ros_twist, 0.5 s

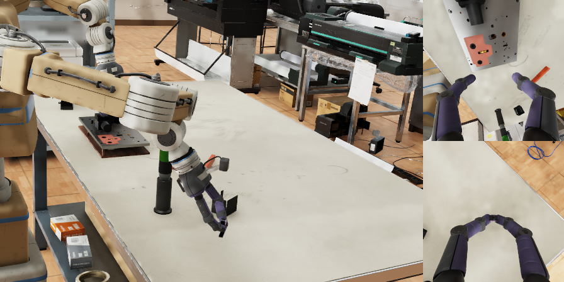R 449 -404 851, 46 -30 -84, -66 -75 -9, 2, tips 0 -11 146, 0 8 146. L 438 309 904, 17 -24 -96, 97 -13 20, 68, tips 0 43 146, 0 -42 147. Base. Camera -147 -1447 1457, 44 83 -33, 89 -44 8

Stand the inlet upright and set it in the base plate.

right_twist: {linear: {x: 0.005, y: 0.022, z: 0.209}, angular: {x: 0.40, y: -0.34, z: -1.07}}
right_gripper: {position: 0.000}
right_thumb: {thumb_x: 0.000, thumb_y: 0.000, thumb_z: 0.000}
right_index: {index_x: 0.000, index_y: 0.000, index_z: 0.000}
left_twist: {linear: {x: 0.000, y: 0.001, z: 0.000}, angular: {x: 0.00, y: 0.00, z: 0.00}}
left_gripper: {position: 0.068}
left_thumb: {thumb_x: 0.000, thumb_y: 0.000, thumb_z: 0.000}
left_index: {index_x: 0.000, index_y: 0.000, index_z: 0.000}
cmd_vel: {linear: {x: 0.000, y: 0.000}, angular: {z: 0.000}}
